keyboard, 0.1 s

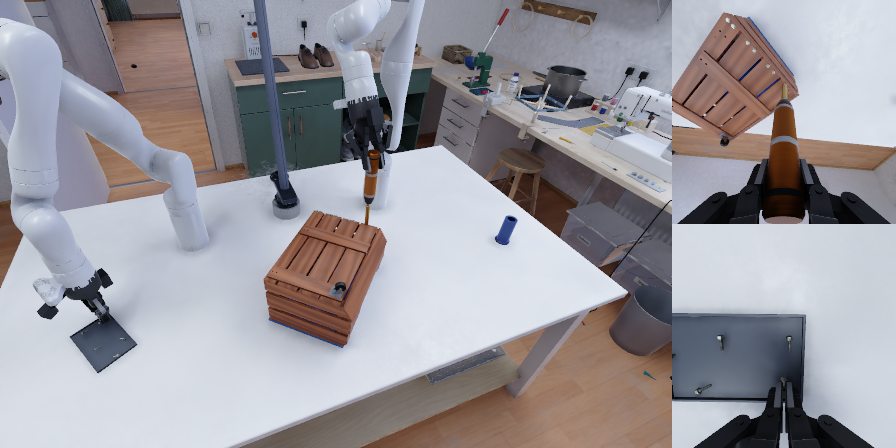R -583 775 543, 0 100 -1, -79 1 61, 2. L 103 437 767, 23 88 -43, 88 1 48, 31. Camera 807, 2 64 77, 100 -3 0

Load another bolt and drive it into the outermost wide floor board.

R> d9 r7 s3 q4 l2 L> f1 x30
